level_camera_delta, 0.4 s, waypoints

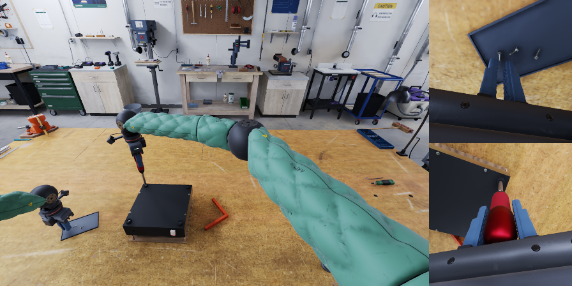R -345 541 673, 0 100 0, -50 0 87, 35. L -671 786 500, 0 100 0, 99 0 -16, 11. Camera 1576, 0 54 84, 100 -1 0

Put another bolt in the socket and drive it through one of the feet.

R501499499500500500490 L500500500500500500500
